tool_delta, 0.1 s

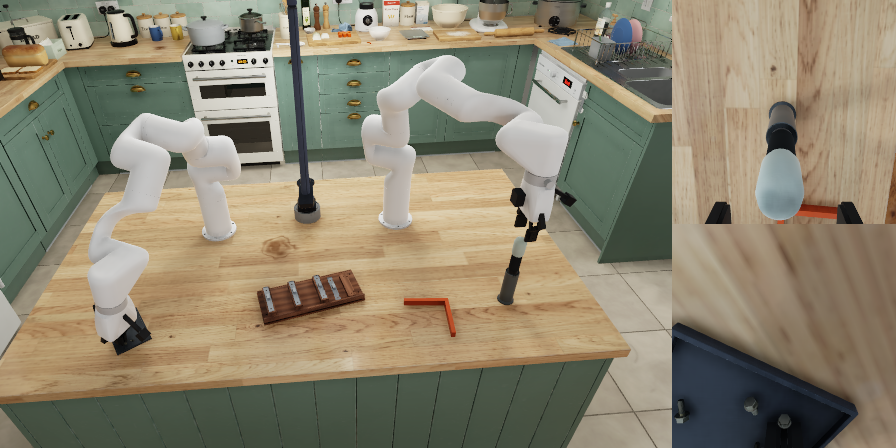R -634 997 840, -20 97 9, -42 0 -91, 3. L 486 752 977, 0 100 0, 8 0 -100, 56. Camera 1028, -2 60 80, 100 3 0

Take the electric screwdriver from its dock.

R500500500500500500501 L497497522500500500500
